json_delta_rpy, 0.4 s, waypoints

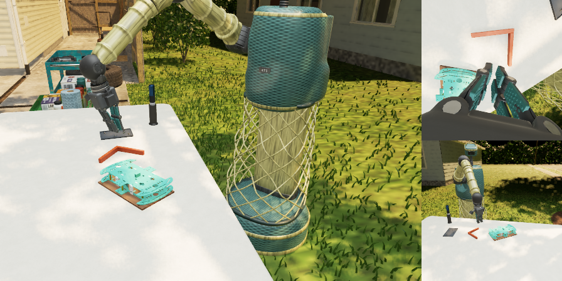R 887 -285 155, -20 14 -97, -97 9 21, 11. Base. Camera 1633 641 599, -77 -50 -40, -56 83 3

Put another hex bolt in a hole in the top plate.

{"arm": {"position": {"x": -58.9, "y": -136.0, "z": 6.9}, "rotation": {"roll": 21.5, "pitch": 4.5, "yaw": 1.2}}}
